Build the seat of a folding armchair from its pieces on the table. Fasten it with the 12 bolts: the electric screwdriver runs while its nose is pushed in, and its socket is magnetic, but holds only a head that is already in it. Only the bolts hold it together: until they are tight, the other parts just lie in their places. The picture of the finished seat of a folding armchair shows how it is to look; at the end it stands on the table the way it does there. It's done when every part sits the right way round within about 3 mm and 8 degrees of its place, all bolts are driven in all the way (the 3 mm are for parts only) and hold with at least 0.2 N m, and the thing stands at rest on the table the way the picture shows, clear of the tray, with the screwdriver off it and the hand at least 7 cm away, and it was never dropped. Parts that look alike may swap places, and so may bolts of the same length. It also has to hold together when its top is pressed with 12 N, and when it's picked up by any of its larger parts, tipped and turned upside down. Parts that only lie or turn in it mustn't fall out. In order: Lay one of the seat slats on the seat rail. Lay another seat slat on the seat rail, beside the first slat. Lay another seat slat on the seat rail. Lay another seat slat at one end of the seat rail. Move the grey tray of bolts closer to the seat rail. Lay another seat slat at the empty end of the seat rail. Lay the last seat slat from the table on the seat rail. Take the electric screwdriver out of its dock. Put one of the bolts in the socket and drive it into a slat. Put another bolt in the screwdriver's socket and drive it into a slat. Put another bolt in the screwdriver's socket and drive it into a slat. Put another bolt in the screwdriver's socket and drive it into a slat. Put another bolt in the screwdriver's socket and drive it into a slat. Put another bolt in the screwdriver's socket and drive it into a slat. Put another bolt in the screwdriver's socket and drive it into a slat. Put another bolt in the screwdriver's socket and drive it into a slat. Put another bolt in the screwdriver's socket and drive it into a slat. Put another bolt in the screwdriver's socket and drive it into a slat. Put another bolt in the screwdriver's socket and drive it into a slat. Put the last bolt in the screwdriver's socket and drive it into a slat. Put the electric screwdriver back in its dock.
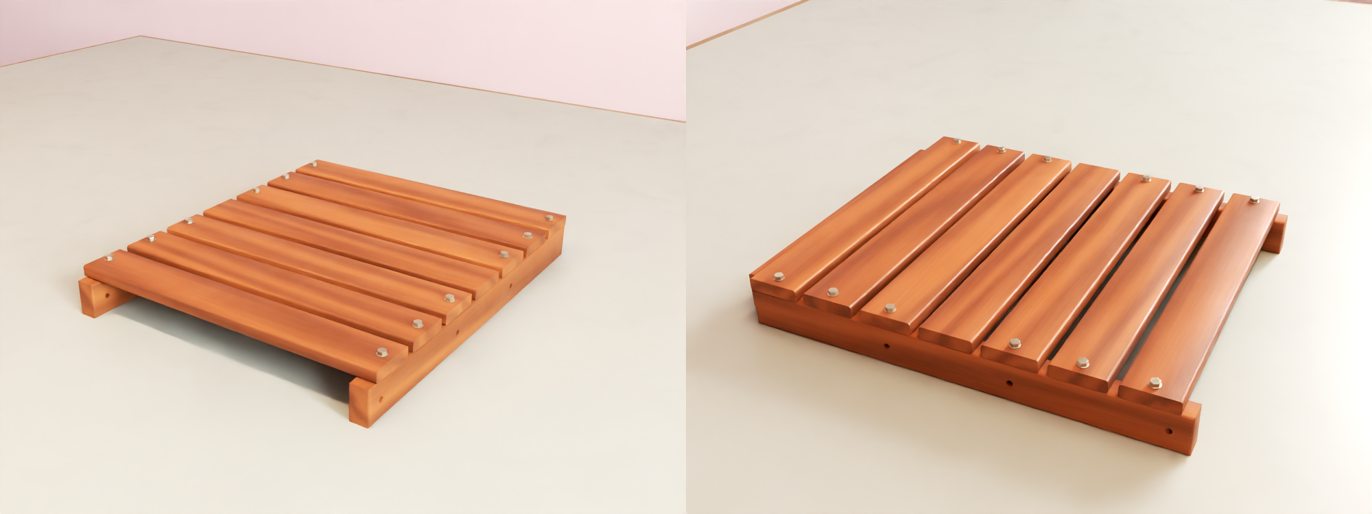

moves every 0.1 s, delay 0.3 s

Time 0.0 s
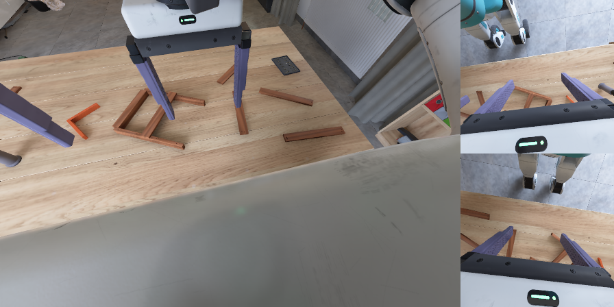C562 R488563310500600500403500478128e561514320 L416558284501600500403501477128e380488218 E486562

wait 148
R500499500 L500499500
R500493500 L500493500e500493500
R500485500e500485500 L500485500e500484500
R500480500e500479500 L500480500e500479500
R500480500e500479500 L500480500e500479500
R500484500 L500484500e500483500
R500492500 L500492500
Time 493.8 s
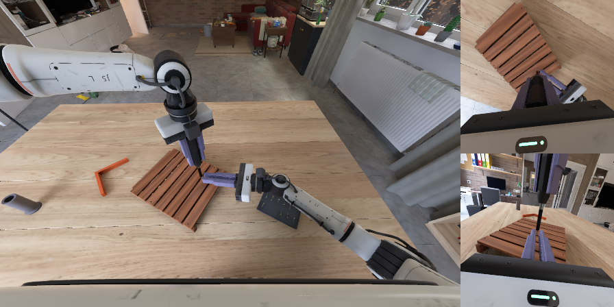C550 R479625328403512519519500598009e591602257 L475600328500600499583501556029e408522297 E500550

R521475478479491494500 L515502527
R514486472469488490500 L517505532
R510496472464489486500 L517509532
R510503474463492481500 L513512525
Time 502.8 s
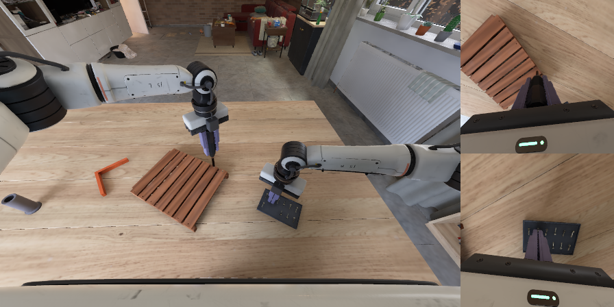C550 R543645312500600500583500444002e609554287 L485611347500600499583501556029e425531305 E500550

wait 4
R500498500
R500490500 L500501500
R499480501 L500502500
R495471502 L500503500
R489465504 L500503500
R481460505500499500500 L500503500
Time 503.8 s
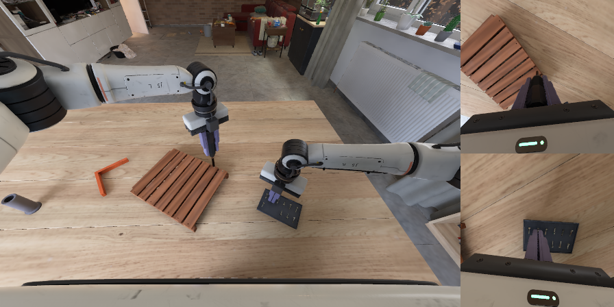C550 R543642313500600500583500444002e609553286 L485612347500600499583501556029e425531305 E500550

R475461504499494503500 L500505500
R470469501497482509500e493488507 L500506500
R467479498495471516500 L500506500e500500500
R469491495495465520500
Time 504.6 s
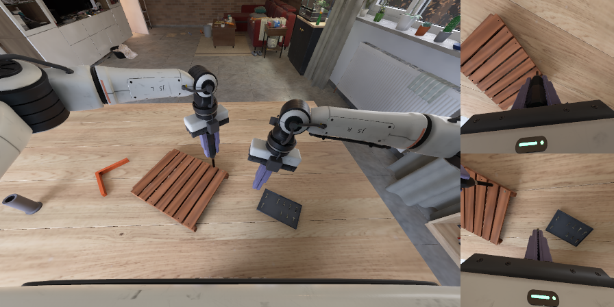C550 R524619314477597488597521488002e606546291 L485613348500600499583501556029e425531305 E500550

R475496504514469529500
R475495506519472530500
R476494508523475530500 L500505500
R477493512527478529500
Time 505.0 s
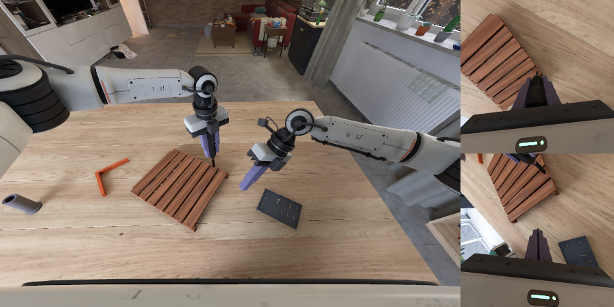C550 R512619314448583478573556540002e608555287 L485614347500600499583501556029e425532305 E500550

R479493516531482528500
R481493518534486526500 L500505500
R482497520535490524500
R478508522534493521500
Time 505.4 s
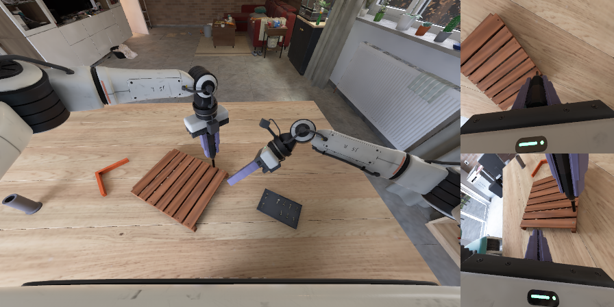C550 R501616319423561482524554581002e609567281 L485614347500600499583501556029e425532305 E500550

R475521521528496516500 L500506500
R474533516516499509500
R474538509
R473532505
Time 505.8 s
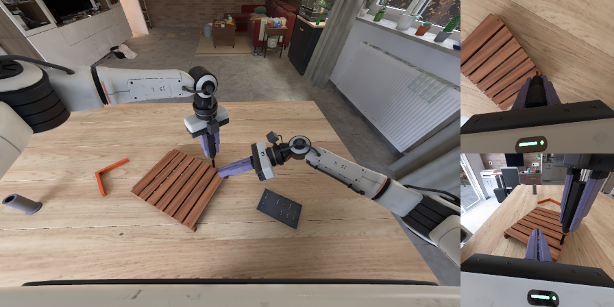C550 R492617328408538496499510600002e605581274 L485614347500600499583501556029e425532305 E500550

R475523503501500499500
R483514501
R491508500
R496506500 L499506500
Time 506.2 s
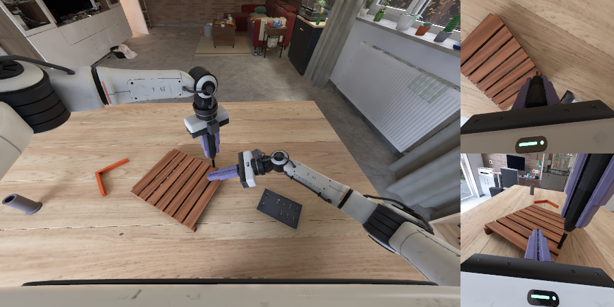C550 R480631332406533498498501600002e591592274 L485614347500600499583501556029e426532305 E500550

R498506500
R499507500
R500507500
hold
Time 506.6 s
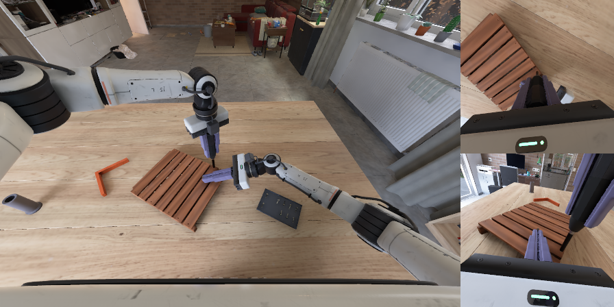C550 R476634332406534499498500600002e585594275 L485614347500600499583501556029e425532305 E500550

L500506500
hold
hold
hold
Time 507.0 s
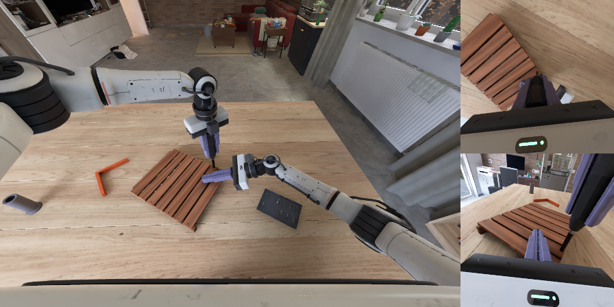C550 R476635332405532499499500600002e584594275 L485614348500600499583501556029e425532305 E500550

hold
hold
L499506500
hold
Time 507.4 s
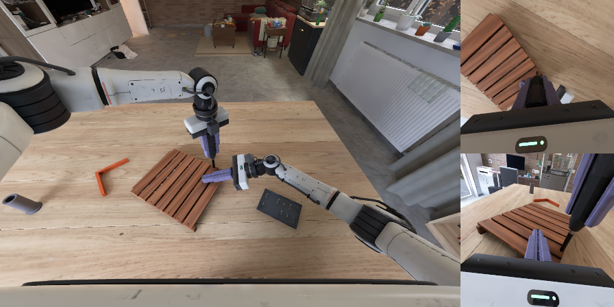C550 R476635332405532499499500600002e584594275 L485615348500600499583501556029e425532305 E500550

hold
hold
hold
hold
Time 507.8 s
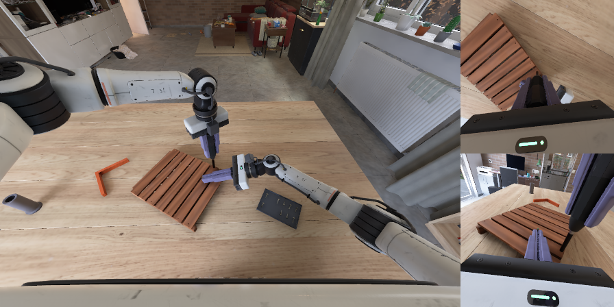C550 R476635332405532499499500600002e584594275 L485615348500600499583500556029e425532305 E500550

hold
hold
hold
L499506500
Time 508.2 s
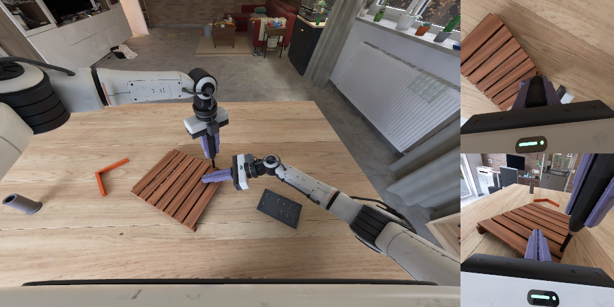C550 R476634332405532499499500600002e584594275 L485615348500600499583500556029e425532305 E500550

hold
L500506500
hold
L500506500
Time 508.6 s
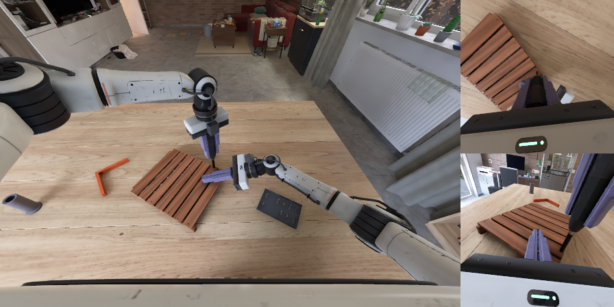C550 R476634332405532499499500600002e584594275 L485615348500600499583500556029e425532305 E500550

hold
hold
L499506500
hold
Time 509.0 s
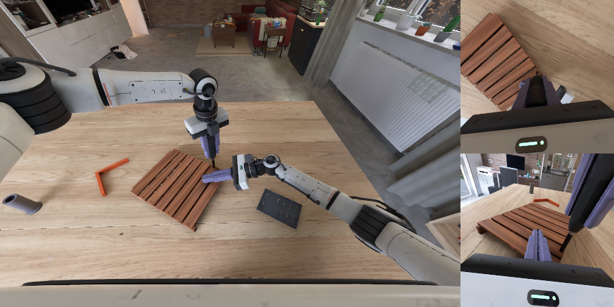C550 R476635332405532499499500600002e584594275 L485615348500600499583501556029e425532305 E500550

hold
hold
hold
hold
